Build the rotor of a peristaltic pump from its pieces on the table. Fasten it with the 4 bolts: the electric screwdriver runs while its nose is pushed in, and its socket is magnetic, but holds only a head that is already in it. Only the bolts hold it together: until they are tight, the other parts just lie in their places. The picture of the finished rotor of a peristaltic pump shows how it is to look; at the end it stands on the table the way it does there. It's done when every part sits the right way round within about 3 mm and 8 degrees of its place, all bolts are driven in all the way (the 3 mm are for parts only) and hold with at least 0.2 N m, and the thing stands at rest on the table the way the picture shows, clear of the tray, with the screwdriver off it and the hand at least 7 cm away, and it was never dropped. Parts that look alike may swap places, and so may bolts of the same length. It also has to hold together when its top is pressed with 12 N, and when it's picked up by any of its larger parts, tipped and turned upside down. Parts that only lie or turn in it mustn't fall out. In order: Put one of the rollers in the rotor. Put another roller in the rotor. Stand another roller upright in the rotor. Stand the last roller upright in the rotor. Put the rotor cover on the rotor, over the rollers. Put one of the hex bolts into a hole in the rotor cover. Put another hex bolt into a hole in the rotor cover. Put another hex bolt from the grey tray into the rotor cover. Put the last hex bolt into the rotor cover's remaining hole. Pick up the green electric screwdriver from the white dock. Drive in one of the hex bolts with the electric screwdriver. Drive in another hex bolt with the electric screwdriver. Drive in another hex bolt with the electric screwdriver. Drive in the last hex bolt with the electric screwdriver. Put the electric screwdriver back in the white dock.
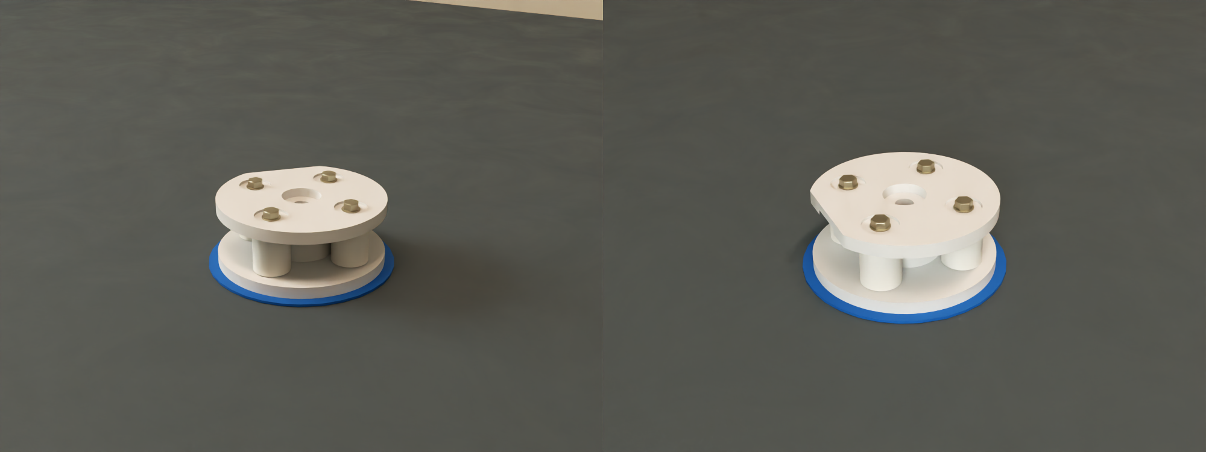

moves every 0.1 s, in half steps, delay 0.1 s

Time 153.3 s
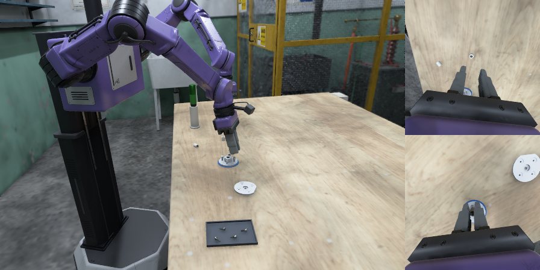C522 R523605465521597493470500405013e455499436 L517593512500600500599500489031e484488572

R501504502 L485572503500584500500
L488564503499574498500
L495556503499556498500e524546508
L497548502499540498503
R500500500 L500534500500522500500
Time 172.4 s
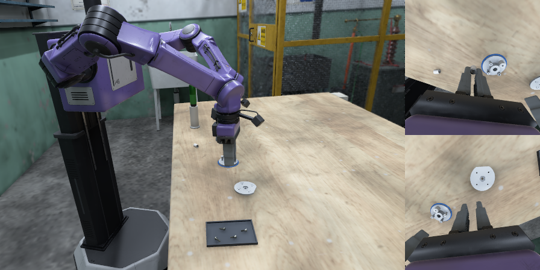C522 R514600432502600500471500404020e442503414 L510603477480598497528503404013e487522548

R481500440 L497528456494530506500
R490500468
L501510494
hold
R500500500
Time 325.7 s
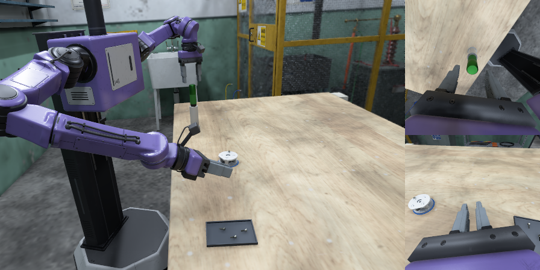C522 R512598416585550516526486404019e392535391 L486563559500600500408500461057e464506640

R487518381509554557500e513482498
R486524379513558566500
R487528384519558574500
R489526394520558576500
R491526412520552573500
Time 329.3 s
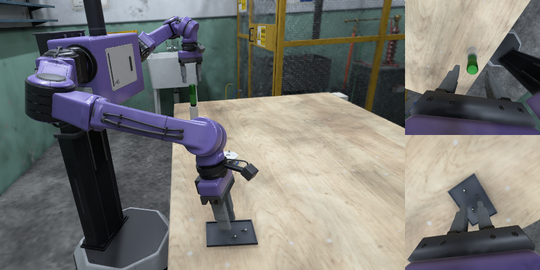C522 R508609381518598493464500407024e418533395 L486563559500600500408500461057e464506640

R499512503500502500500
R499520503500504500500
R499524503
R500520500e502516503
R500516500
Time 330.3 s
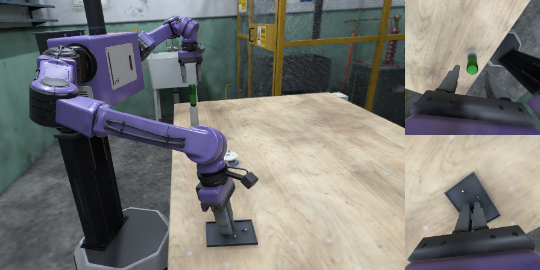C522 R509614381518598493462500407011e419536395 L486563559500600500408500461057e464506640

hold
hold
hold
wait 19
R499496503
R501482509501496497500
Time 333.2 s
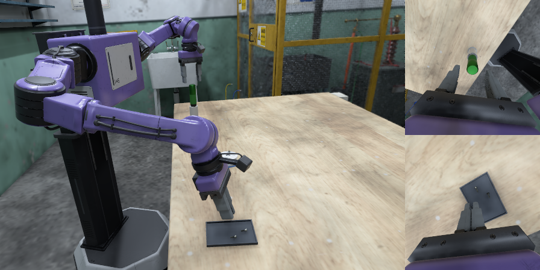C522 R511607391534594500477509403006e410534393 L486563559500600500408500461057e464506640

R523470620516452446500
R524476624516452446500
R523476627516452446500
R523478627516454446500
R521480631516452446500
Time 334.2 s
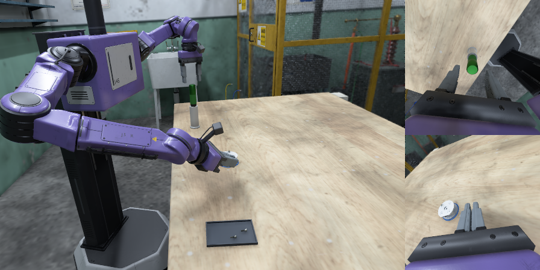C522 R520599442570544556555517418006e404547394 L486563559500600500408500461057e464506640

R523498605517452440500
R517504585517458447500
R511512560514468457500
R504518538509478470500
R502514521505488482500
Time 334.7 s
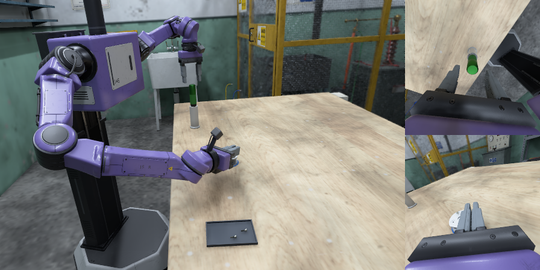C522 R523600458562514577578501438006e410567405 L486563559500600500408500461057e464506640

hold
hold
hold
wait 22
R499502513
R497504528
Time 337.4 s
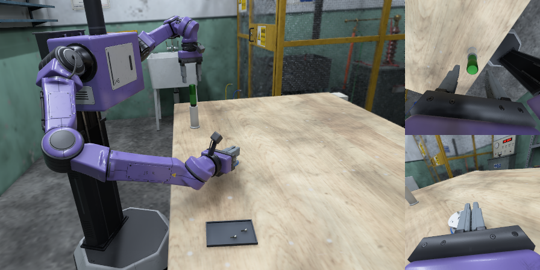C522 R523601460560511579580499439006e411569406 L486563559500600500408500461057e464506640

R497510538
R496516537
R498516526
R497512514
R499508506
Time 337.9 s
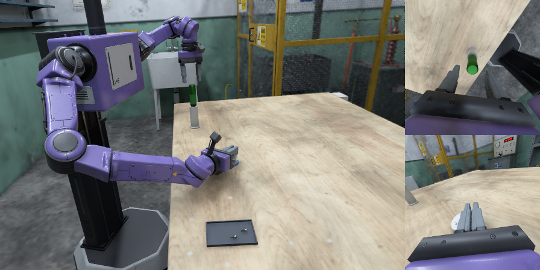C522 R523603466560511579580499439006e411571408 L486563559500600500408500461057e464506640

hold
R500504500
R500504500
R500504500
R500506500
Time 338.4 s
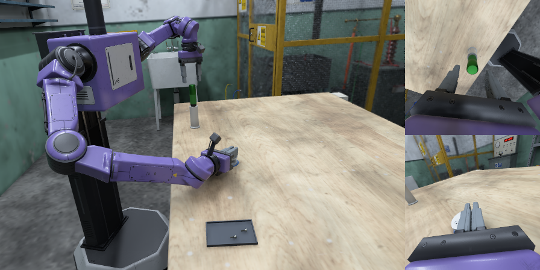C522 R522604466560511579580499439006e411571409 L486563559500600500408500461057e464506640

hold
hold
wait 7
R501504502
R501500502
R501498502
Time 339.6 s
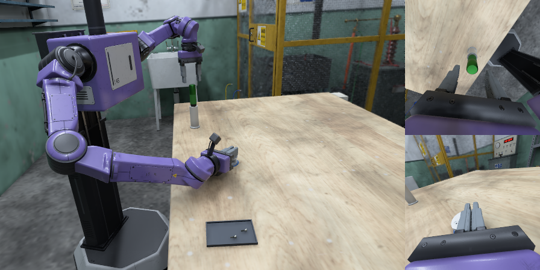C522 R522604466560510579580498439006e411572409 L486563559500600500408500461057e464506640

hold
L500500500
R500500500
R500502500
R500504500
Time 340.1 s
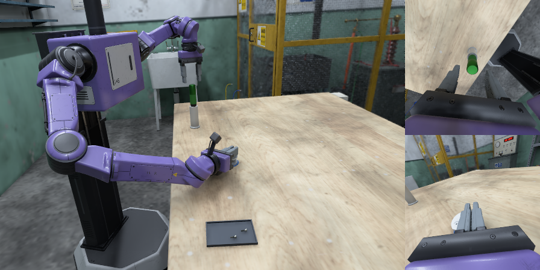C522 R523604466560511579580499439006e411571408 L486563559500600500408500461057e464506640

R500506500
hold
hold
hold
hold
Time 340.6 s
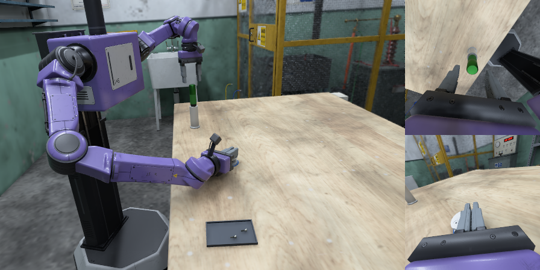C522 R523605466560511579580499439006e412572409 L486563559500600500408500461057e464506640

hold
hold
hold
hold
hold
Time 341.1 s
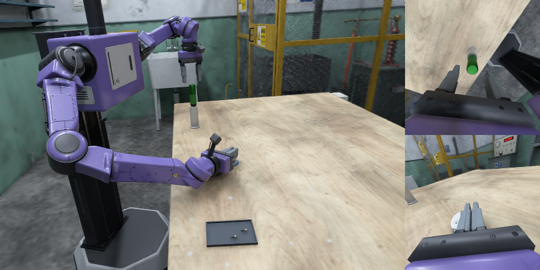C522 R523605466560511579580499439006e412572409 L486563559500600500408500461057e464506640

hold
hold
hold
hold
hold
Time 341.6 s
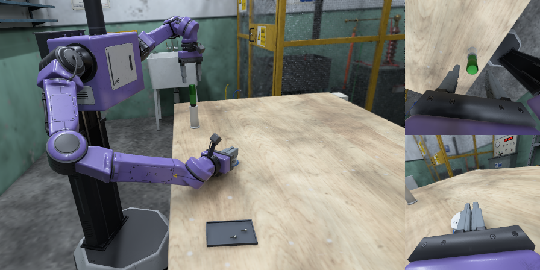C522 R523605466560511579580499439006e412572409 L486563559500600500408500461057e464506640

hold
hold
hold
hold
hold
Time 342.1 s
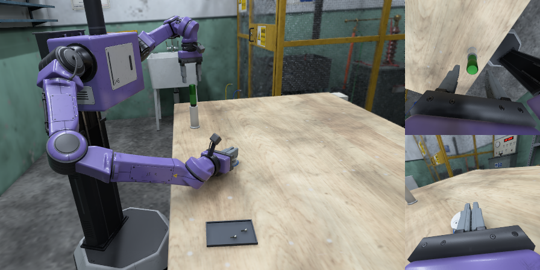C522 R523605466560511579580499439006e412572409 L486563559500600500408500461057e464506640

hold
hold
hold
hold
hold
hold
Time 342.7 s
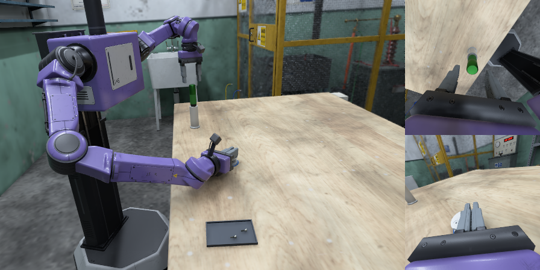C522 R523605466560511579580499439006e412572409 L486563559500600500408500461057e464506640

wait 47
R499502498
R499504498
hold
R499502498500498500514
R499500498500498500506
hold
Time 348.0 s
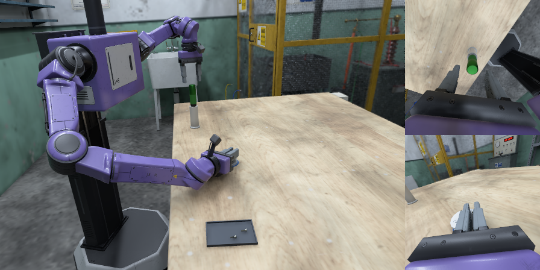C522 R522605466560511579580499440020e412572409 L486563559500600500408500461057e464506640

hold
hold
R499488498
R499470496499502503500
R499454474495508511500
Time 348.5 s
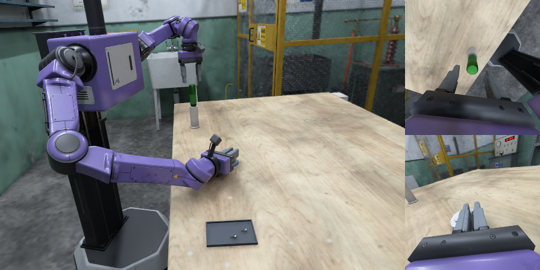C522 R522605466560511580580499440012e411571408 L486563559500600500408500461057e464506640

R499450445488516522504
R500460411481524537500
R499472387478530546500
R499484373476534550500
R499490366476536550500
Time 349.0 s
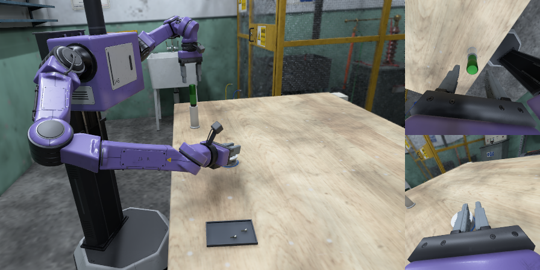C522 R522597455565528571573506432016e408558399 L486563559500600500408500461057e464506640

R498496361475536548500
R497504360476536547503
R496510358476534547500
R497516360478534549500
R499518359476534550500e524476500
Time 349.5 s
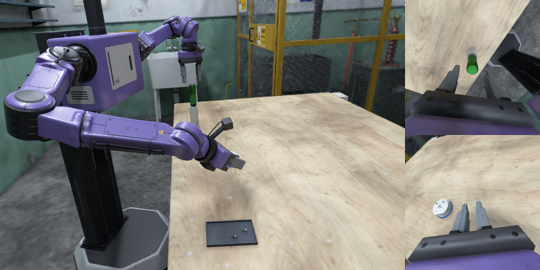C522 R522597424563563545548514413019e407539393 L486563559500600500408500461057e464506640

R501520362476534550504
R499524363474536551500
R499526366474538554500
R499532373474538554500
R498534383475536553500
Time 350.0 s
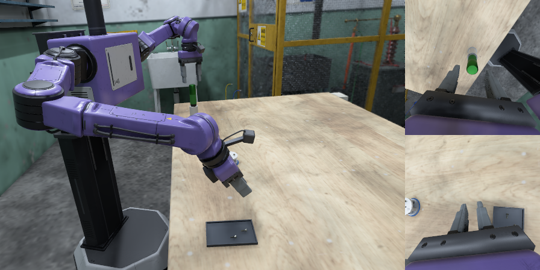C522 R521601396544588519520511403023e417535395 L486563559500600500408500461057e464506640

R498538407477530545500
R498540436483524536504
R499534467487514523500
R500522486493508512497
hold
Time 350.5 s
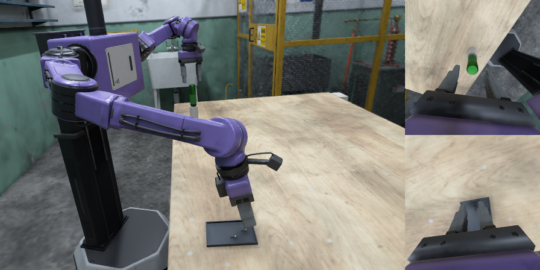C522 R521608380521598501500501400027e431535401 L486563559500600500408500461057e464506640

hold
hold
hold
hold
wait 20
R500506500500502500487
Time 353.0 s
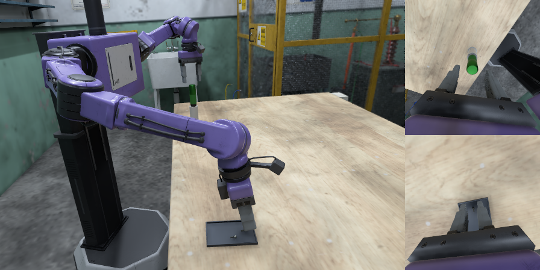C522 R521609380520598500499500400024e431535401 L486563559500600500408500461057e464506640

R503516501500506500500
R503524501500508500500
R503524501
R500520500
R500512500
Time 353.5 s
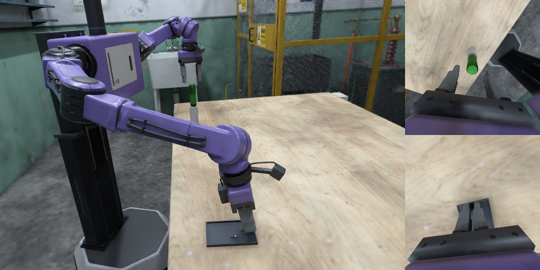C522 R521613380520598499496500400011e432537402 L486563559500600500408500461057e464506640

R500508500
hold
R500504500
hold
R500500500500500500489
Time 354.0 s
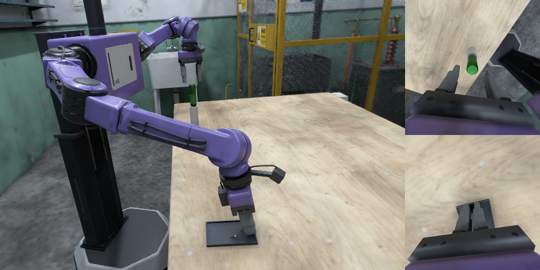C522 R521614380520598499496500400011e432538402 L486563559500600500408500461057e464506640

hold
R500500500
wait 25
R498498501
R497486507503500498500
R498470516509498492500
R495458539520494477500
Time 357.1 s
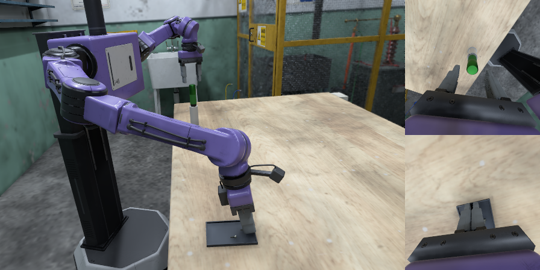C522 R521613381521598501496501400006e431537401 L486563559500600500408500461057e464506640

R493452568531490460500
R487456595538488445500
R487458617542490438500
R486462630538492435500
R485466635533494434500
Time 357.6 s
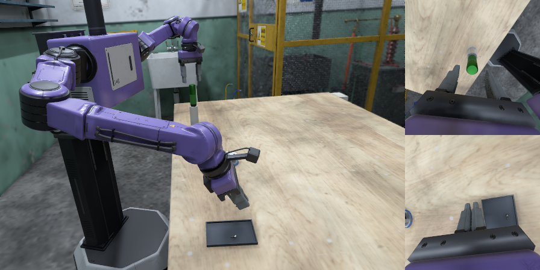C522 R520605396548585522505522403006e415537394 L486563559500600500408500461057e464506640

R486470637526496434500
R485476635520496436500
R486480637513498438500
R486484637507498439500
R485488638499496438500e487540506
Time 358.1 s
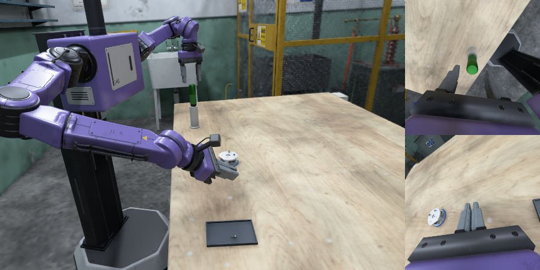C522 R517600426580549534522530407006e398539392 L486563559500600500408500461057e464506640

R482490638492494438500
R483494632484490441500
R485498621479488444500
R489508594478488452500
R492516566480490463500
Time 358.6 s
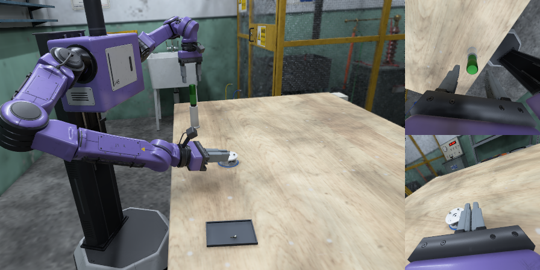C522 R514599451591518537536508407006e400549394 L486563559500600500408500461057e463506640

R494516538485492478500
hold
R499504506498498497500
hold
hold
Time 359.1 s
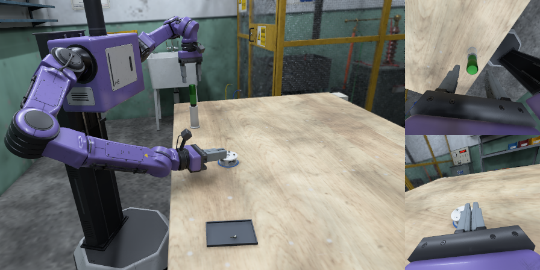C522 R513601456591512539539499408006e402553395 L486563559500600500408500461057e464506640

hold
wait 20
R505502511e502512506
R512504528
R516510538
R516514538
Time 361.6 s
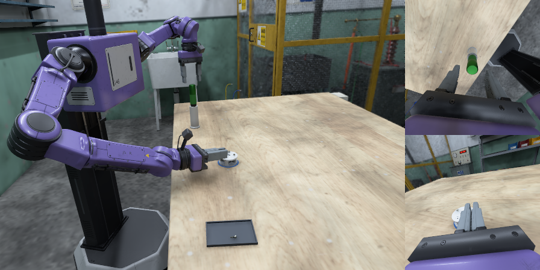C522 R515602459591511539539499408006e404555397 L486563559500600500408500461057e464506640

R511514527
R505512514
R501508504
R500504500
R501504502
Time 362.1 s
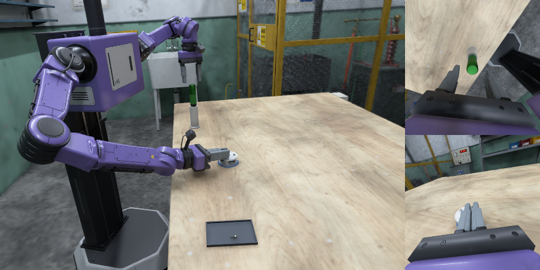C522 R516604462591511539539499408006e406558398 L486563559500600500408500461057e464506640

R500504500
R500504500
R500504500
R500504500
hold
